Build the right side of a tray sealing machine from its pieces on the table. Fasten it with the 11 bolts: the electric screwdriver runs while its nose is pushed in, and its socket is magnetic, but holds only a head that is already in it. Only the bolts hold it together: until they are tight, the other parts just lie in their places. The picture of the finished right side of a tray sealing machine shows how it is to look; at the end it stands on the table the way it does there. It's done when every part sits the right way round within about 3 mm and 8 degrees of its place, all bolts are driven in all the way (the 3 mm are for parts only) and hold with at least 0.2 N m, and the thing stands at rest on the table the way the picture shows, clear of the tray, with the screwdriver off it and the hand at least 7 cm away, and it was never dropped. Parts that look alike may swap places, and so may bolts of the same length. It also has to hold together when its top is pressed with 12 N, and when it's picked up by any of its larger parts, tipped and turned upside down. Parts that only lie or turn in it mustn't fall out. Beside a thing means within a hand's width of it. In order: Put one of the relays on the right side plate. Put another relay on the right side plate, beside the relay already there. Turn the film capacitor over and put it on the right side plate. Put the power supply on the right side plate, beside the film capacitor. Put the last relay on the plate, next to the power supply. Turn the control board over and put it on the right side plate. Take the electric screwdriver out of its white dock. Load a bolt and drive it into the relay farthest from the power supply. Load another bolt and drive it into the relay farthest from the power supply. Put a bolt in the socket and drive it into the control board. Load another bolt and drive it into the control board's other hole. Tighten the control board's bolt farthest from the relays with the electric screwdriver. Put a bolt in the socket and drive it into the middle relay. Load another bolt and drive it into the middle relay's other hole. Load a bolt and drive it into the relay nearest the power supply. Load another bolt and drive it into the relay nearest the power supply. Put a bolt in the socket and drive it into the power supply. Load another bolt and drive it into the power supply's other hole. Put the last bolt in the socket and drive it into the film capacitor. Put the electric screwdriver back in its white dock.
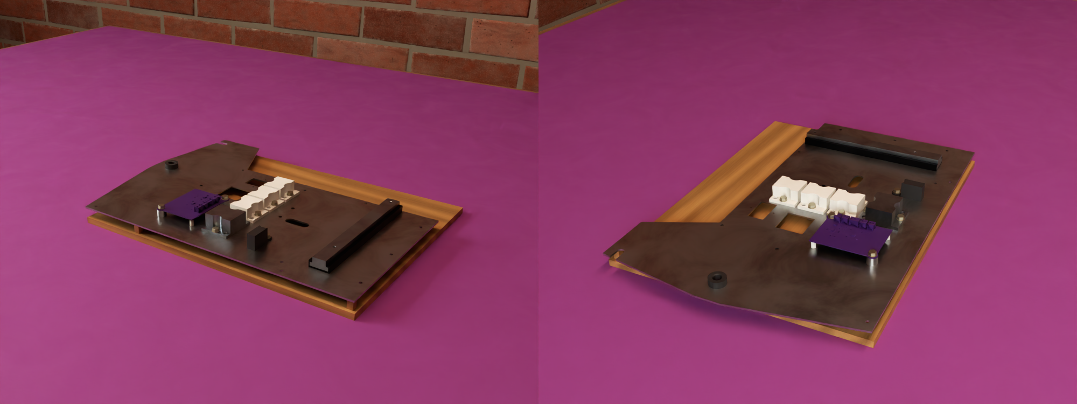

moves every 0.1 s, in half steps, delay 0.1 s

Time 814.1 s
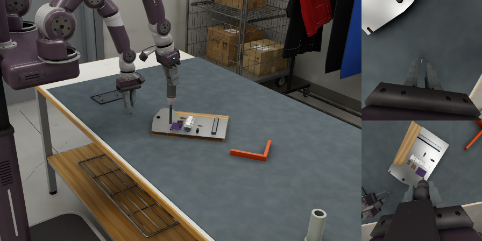C527 R495657640522597513553500415036e456539617 L448704684500600498417499445024e417584677

L495498504514500507500
L497498503508500503500
hold
hold
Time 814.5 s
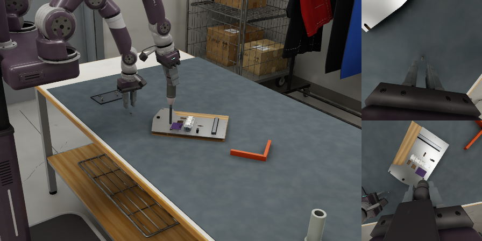C527 R495657640522597513553500415036e456539617 L447704685496600505417500445024e418585675

hold
hold
hold
hold
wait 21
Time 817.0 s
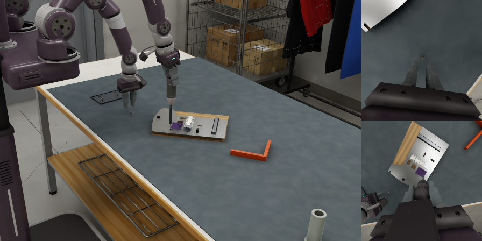C527 R495657640522597513553500415036e456539617 L447704685496600505417499445024e418585675

hold
hold
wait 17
R498500501
R499506503
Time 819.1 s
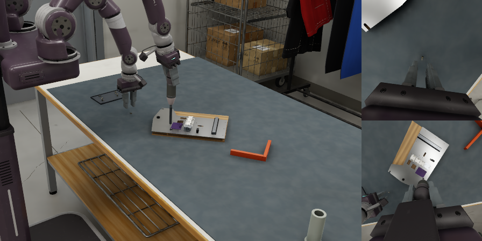C527 R495657641522597513553500415036e457539617 L447704685496600505417499445024e418585675

R500508504
R499506503
R498504501
hold
